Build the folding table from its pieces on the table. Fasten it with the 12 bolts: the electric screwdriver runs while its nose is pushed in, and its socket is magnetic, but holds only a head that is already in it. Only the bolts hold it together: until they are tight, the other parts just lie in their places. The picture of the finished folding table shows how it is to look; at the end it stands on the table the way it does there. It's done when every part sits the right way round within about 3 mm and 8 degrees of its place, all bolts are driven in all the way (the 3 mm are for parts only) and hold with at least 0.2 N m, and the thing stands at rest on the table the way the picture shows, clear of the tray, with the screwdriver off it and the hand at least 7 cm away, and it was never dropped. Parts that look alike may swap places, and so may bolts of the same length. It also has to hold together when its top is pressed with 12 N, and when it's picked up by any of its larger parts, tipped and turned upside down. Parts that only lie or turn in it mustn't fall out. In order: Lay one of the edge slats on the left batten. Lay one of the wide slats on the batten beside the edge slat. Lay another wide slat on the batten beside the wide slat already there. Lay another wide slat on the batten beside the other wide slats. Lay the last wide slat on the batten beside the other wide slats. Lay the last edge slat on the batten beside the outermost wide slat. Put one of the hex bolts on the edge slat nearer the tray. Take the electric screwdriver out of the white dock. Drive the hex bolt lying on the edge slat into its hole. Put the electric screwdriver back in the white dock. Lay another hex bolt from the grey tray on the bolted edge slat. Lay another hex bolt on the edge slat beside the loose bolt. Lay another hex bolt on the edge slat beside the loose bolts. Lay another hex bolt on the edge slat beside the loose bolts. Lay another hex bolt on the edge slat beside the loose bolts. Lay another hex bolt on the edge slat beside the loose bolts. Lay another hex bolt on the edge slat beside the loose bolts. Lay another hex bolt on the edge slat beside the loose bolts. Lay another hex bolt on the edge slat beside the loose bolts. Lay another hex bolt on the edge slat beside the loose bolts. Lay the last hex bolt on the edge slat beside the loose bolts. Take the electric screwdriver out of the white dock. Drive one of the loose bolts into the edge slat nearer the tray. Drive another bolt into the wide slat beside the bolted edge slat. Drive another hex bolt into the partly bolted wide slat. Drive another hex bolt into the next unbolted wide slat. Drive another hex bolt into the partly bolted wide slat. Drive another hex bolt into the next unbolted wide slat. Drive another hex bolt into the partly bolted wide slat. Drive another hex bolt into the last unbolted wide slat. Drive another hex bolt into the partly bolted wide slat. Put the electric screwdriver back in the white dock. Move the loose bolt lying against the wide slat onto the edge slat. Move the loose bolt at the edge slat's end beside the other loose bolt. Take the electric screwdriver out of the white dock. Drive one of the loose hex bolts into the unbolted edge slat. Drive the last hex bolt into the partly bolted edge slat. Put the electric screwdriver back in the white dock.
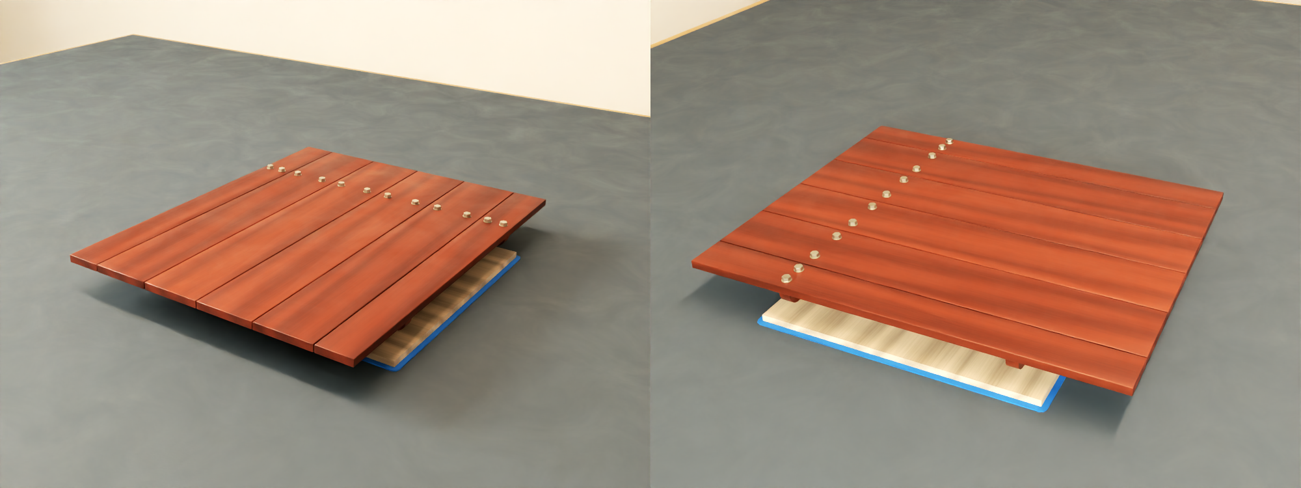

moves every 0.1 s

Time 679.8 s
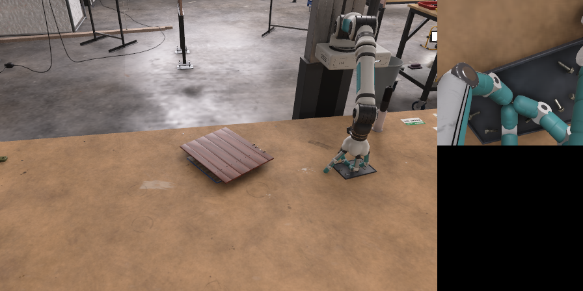C534 R631718526499600502556502417006t500490630i603467638m507509631r493509631l397467637e647602610

Rt500498502i499500500m501502502r500502502l503501502
Rt500497502i507498494m501503502r499503502l493498495
R500501501i509497493m501503502r499503502l492497494
R500501501i510497492m500501501r499501501l492497494
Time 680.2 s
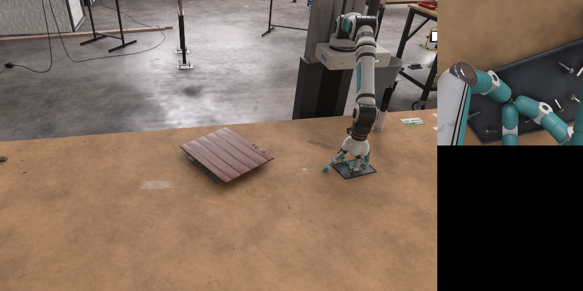C534 R631718526499600502556502417009t500487632i610464632m508510632r492510632l391465633e647602610

Ri505498496l494498494
Rt500502500m499499501r501499501l497499497
R500501501t500504501m497497501r502497501
R500501502500499500500t500504501r503497501
